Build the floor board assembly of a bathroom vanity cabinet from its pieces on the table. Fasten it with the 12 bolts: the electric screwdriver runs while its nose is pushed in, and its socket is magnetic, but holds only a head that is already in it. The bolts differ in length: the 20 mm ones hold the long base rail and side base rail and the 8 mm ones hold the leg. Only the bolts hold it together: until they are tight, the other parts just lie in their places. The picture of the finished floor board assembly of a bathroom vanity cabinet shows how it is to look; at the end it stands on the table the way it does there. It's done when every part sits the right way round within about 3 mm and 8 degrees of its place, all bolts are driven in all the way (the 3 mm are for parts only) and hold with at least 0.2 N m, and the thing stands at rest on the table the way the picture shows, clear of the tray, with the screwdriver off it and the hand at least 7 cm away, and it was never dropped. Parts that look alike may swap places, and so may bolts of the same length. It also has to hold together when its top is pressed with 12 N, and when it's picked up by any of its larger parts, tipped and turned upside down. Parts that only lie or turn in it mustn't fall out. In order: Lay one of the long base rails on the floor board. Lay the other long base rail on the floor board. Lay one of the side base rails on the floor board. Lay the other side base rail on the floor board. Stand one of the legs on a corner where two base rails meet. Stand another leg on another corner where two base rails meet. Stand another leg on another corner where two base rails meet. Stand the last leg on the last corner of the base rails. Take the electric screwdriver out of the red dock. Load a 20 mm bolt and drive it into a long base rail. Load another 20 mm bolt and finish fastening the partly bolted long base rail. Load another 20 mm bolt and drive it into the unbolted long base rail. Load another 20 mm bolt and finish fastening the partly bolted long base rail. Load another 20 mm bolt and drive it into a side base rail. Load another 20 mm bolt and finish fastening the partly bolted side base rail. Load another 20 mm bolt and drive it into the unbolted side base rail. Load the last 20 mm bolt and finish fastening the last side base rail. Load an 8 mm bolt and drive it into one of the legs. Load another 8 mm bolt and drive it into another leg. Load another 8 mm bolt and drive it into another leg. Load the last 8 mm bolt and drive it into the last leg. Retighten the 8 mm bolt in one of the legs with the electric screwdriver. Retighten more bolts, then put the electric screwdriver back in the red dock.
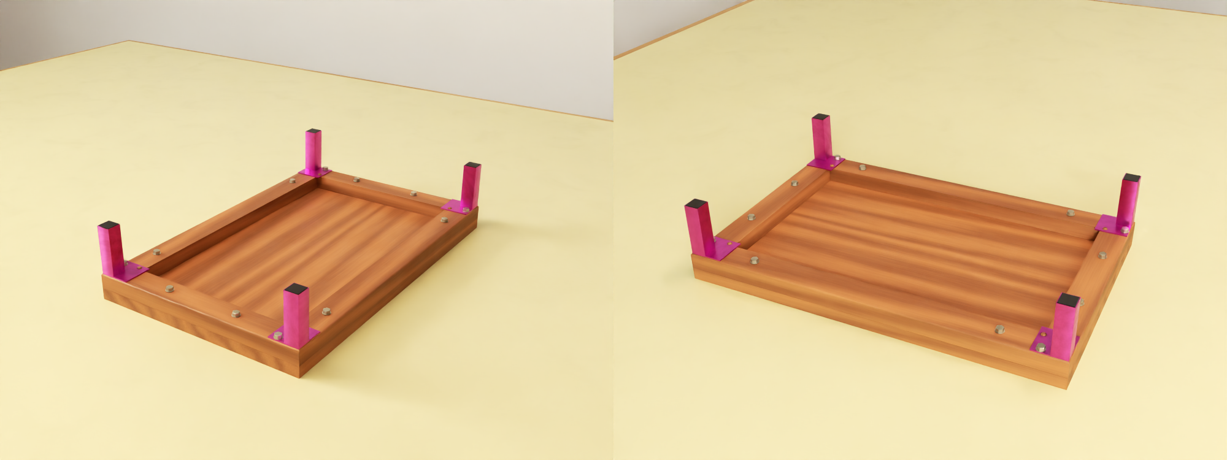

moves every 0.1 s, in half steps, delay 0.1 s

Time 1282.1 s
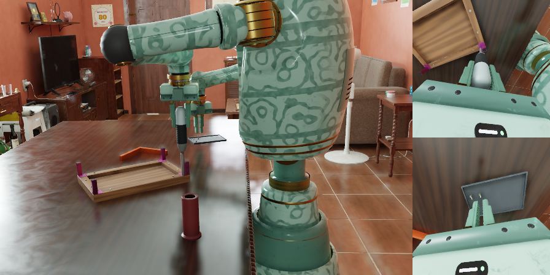C514 R486612697501600498595499531009e557537692 L476573569501600504600499492032e447509504

hold
hold
hold
hold
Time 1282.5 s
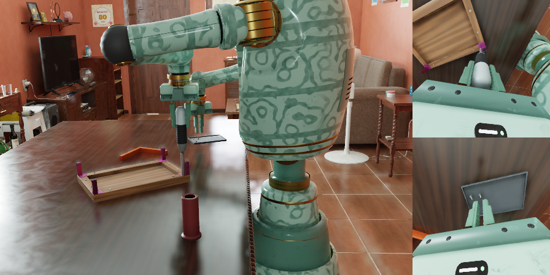C514 R486612697501600498595499531009e557537692 L476573569501600504600499492032e447509504

hold
hold
hold
hold
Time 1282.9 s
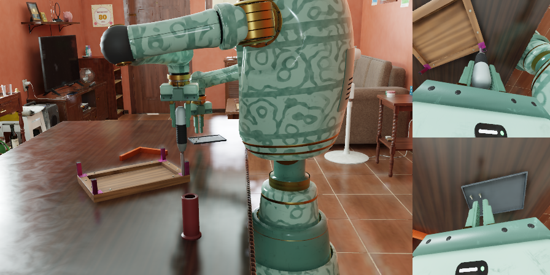C514 R486612697501600498595499531009e557537692 L476573569501600504600499492032e447509504

hold
hold
hold
hold
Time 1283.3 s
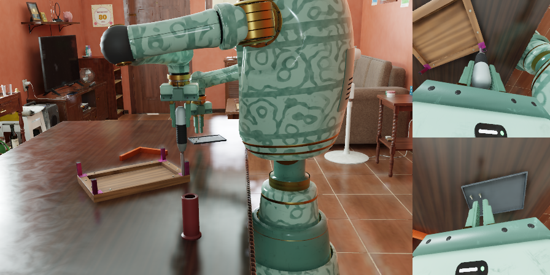C514 R486612697501600498595499531009e557537692 L476573569501600504600499492032e447509504

hold
hold
hold
hold
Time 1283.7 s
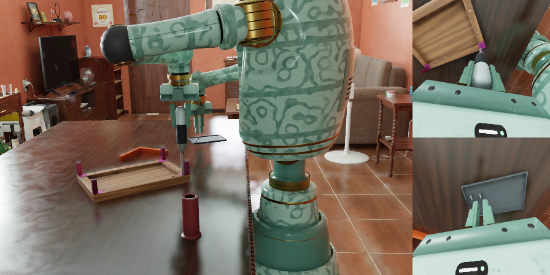C514 R486612697501600498595499531009e557537692 L476573569501600504600499492032e447509504

hold
hold
hold
hold
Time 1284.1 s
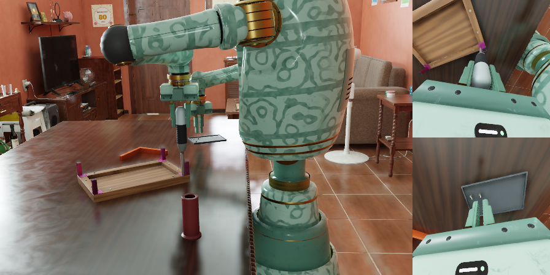C514 R486612697501600498595499531009e557537692 L476573569501600504600499492032e447509504

hold
hold
hold
hold
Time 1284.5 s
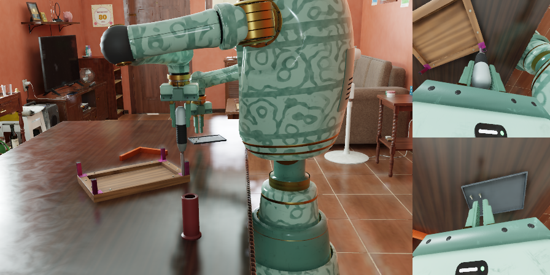C514 R486612697501600498595499531009e557537692 L476573569501600504600499492032e447509504

hold
hold
hold
hold
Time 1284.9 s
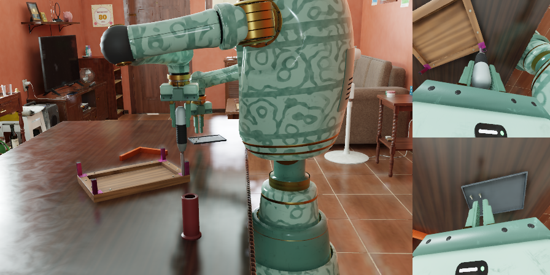C514 R486612697501600498595499531009e557537692 L476573569501600504600499492032e447509504

hold
hold
hold
hold
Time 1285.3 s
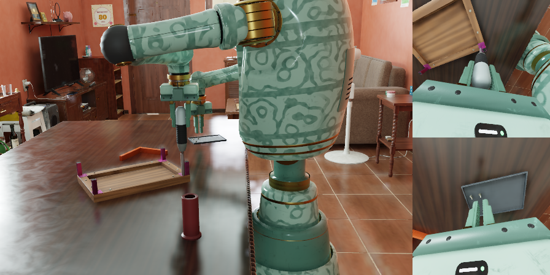C514 R486612697501600498595499531009e557537692 L476573569501600504600499492032e447509504

hold
hold
hold
hold
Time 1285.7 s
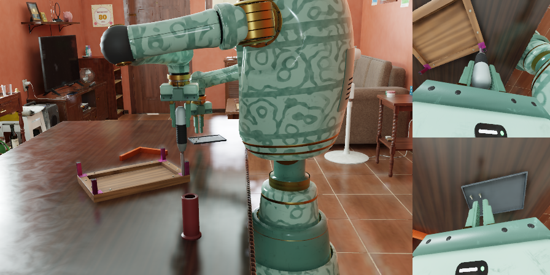C514 R486612697501600498595499531009e557537692 L476573569501600504600499492032e447509504

hold
hold
hold
hold
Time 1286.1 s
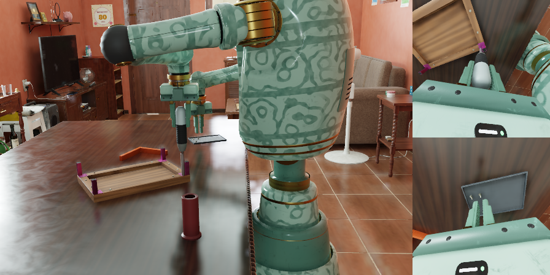C514 R486612697501600498595499531009e557537692 L476573569501600504600499492032e447509504

hold
hold
hold
R500506500
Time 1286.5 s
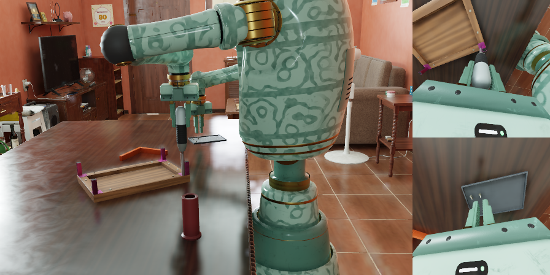C514 R486612697501600498595499531009e557537692 L476573569501600504600499492032e447509504

R500514497500502500500
R500524497
R499530499500504500500
R499528499
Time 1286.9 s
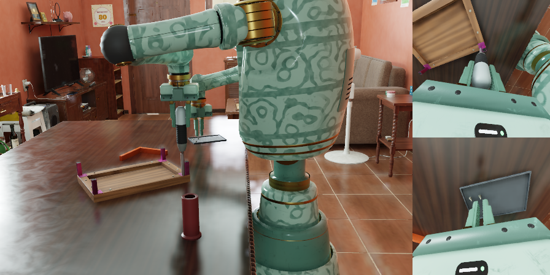C514 R486615697501600498595499530009e556539691 L476573569501600504600499492032e447509504

R500520500
R501512499
R500506500
hold
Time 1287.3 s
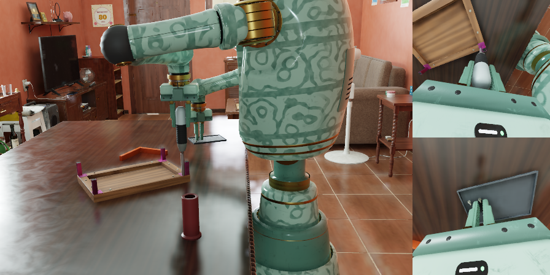C514 R486619697501600498596499529009e555541690 L476573569501600504600499492032e447509504

hold
hold
hold
hold
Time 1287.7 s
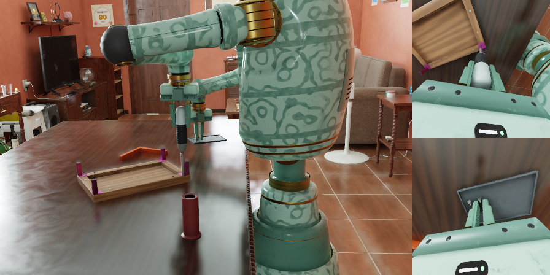C514 R486619697501600498596499529009e555541690 L476573569501600504600499492032e447509504

hold
hold
hold
hold
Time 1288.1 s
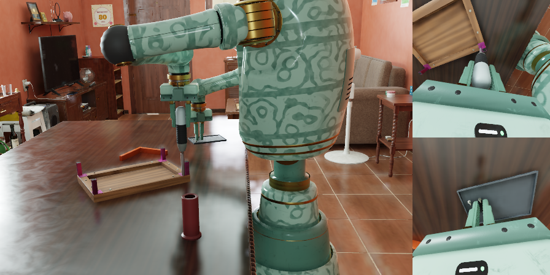C514 R486619697501600498596499529009e555541690 L476573569501600504600499492032e447509504

hold
hold
hold
hold
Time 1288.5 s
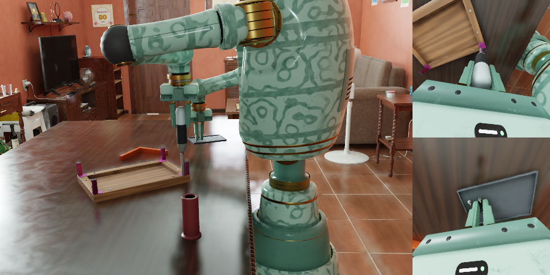C514 R486619697501600498596499529009e555541690 L476573569501600504600499492032e447509504

hold
hold
hold
hold
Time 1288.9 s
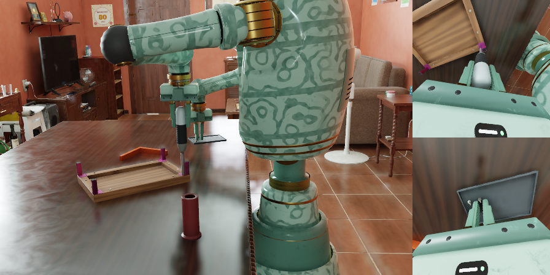C514 R486619697501600498596499529009e555541690 L476573569501600504600499492032e447509504

hold
hold
hold
hold
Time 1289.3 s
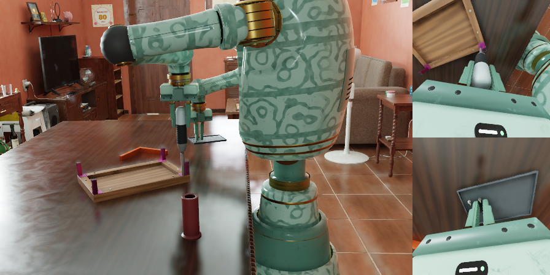C514 R486619697501600498596499529009e555541690 L476573569501600504600499492032e447509504

hold
hold
hold
hold
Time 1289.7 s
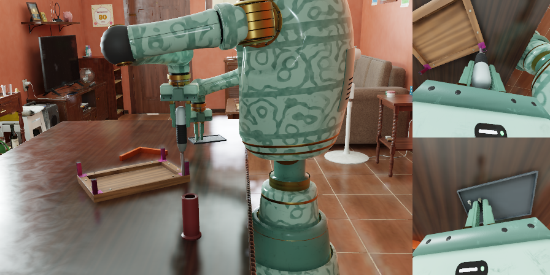C514 R486619697501600498596499529009e555541690 L476573569501600504600499492032e447509504

hold
hold
hold
hold
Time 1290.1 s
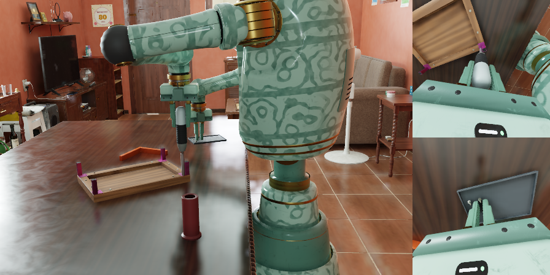C514 R486619697501600498596499529009e555541690 L476573569501600504600499492032e447509504

hold
hold
hold
hold
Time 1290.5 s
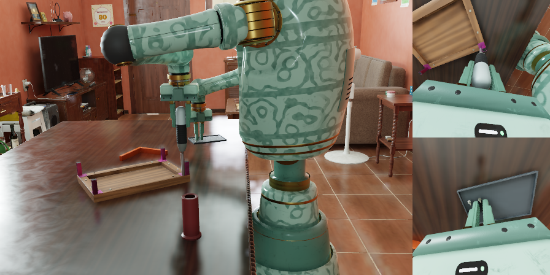C514 R486619697501600498596499529009e555541690 L476573569501600504600499492032e447509504

hold
hold
hold
hold
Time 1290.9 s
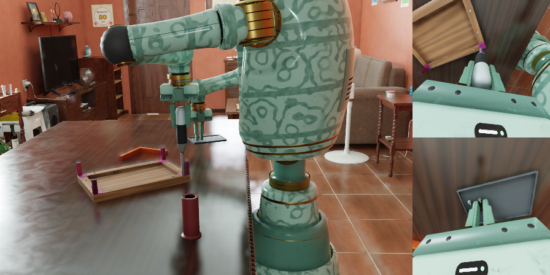C514 R486619697501600498596499529009e555541690 L476573569501600504600499492032e447509504

R500502500500500500491
hold
hold
hold
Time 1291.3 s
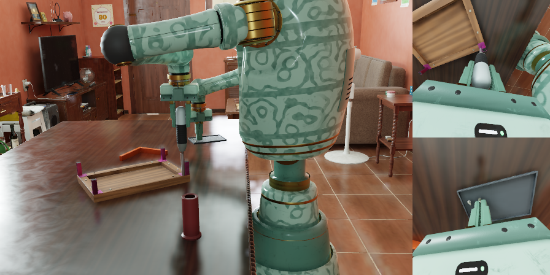C514 R486619697501600498596499529002e555541690 L476573569501600504600499492032e447509504

hold
hold
hold
hold
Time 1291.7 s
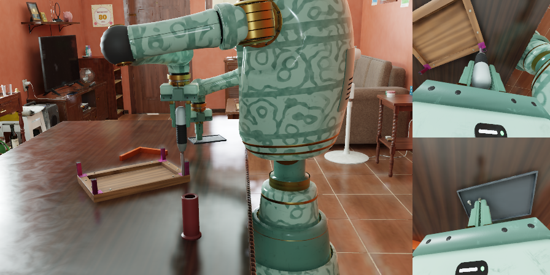C514 R486619697501600498596499529002e555541690 L476573569501600504600499492032e447509504

hold
hold
hold
hold
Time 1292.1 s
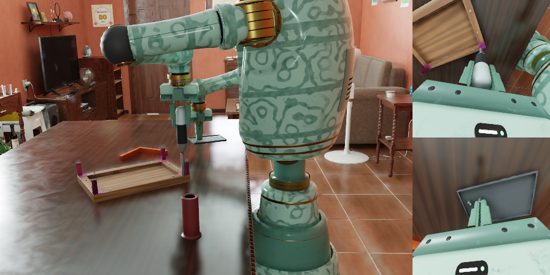C514 R486619697501600498596499529002e555541690 L476573569501600504600499492032e447509504

hold
hold
hold
hold
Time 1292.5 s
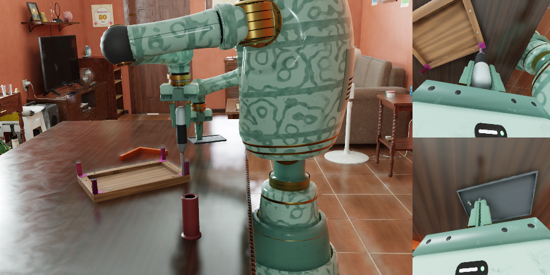C514 R486619697501600498596499529002e555541690 L476573569501600504600499492032e447509504

hold
hold
hold
hold
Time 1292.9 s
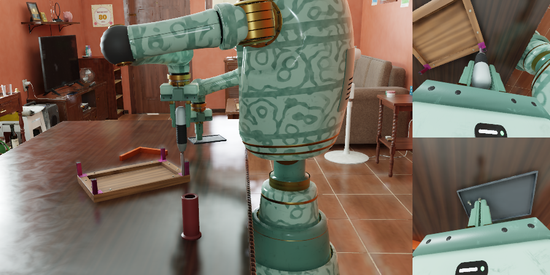C514 R486619697501600498596499529002e555541690 L476573569501600504600499492032e447509504

hold
hold
hold
hold
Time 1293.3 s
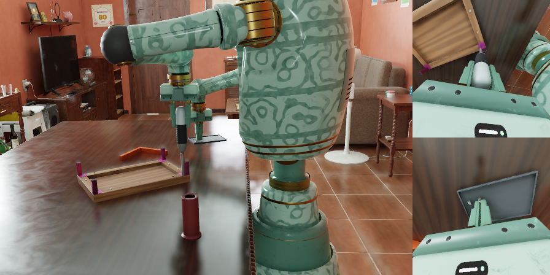C514 R486619697501600498596499529002e555541690 L476573569501600504600499492032e447509504

hold
hold
hold
hold
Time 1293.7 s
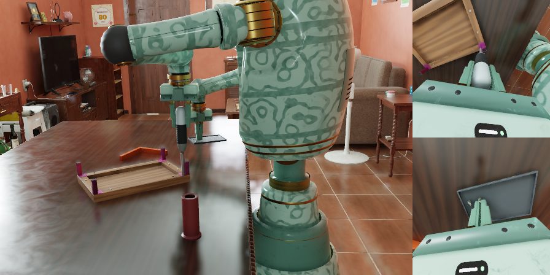C514 R486619697501600498596499529002e555541690 L476573569501600504600499492032e447509504

hold
hold
hold
hold
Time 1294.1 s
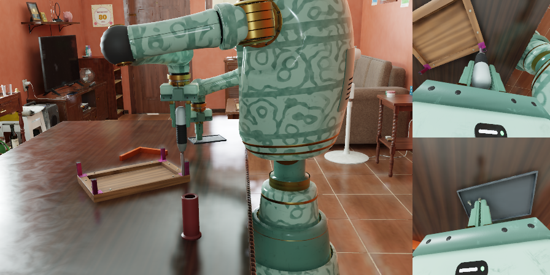C514 R486619697501600498596499529002e555541690 L476573569501600504600499492032e447509504

hold
hold
hold
hold
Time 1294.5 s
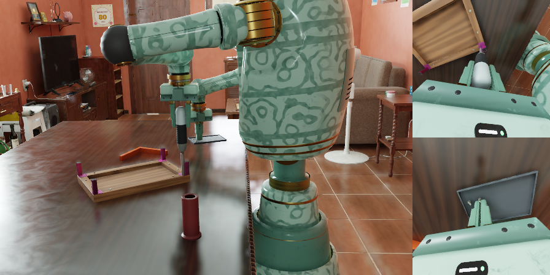C514 R486619697501600498596499529002e555541690 L476573569501600504600499492032e447509504

hold
hold
hold
hold
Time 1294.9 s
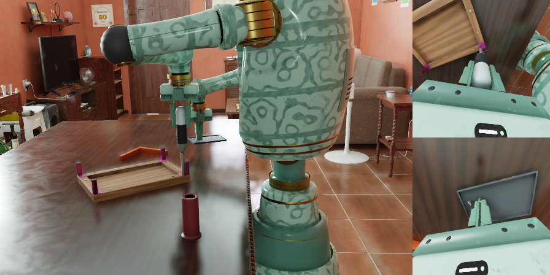C514 R486619697501600498596499529002e555541690 L476573569501600504600499492032e447509504

hold
hold
hold
hold
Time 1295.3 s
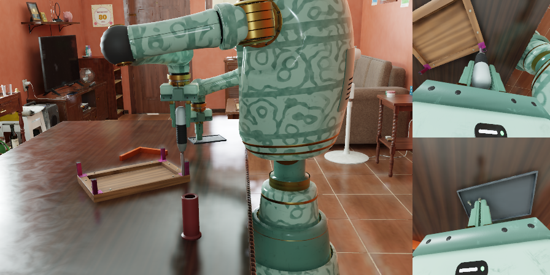C514 R486619697501600498596499529002e555541690 L476573569501600504600499492032e447509504

hold
hold
hold
hold
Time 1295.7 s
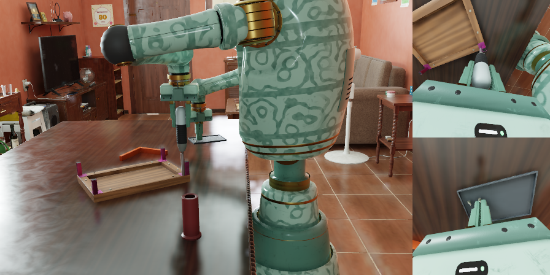C514 R486619697501600498596499529002e555541690 L476573569501600504600499492032e447509504

hold
hold
hold
hold
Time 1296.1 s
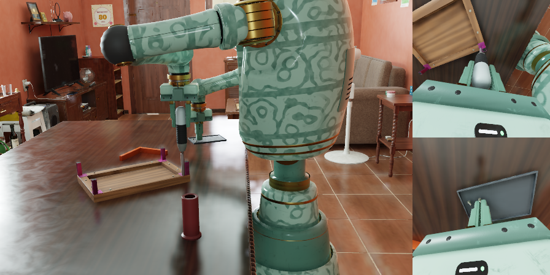C514 R486619697501600498596499529002e555541690 L476573569501600504600499492032e447509504

hold
hold
hold
R500500500
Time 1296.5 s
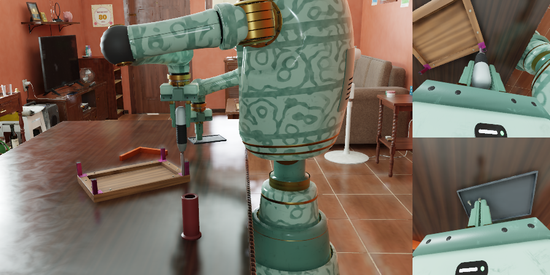C514 R486619697501600498596499529002e555541690 L476573569501600504600499492032e447509504

R500492500
R499480496500498500500
R495464483501490501500
R492460467503482506500
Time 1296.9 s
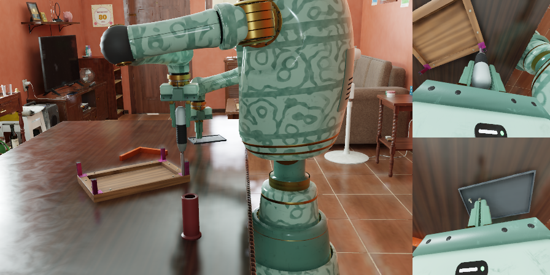C514 R486616696501600498595500531002e556540690 L476573569501600504600499492032e447509504

R484468441502468511500
R481480420504456516500
R477484407503450519500
R476484405503448519500
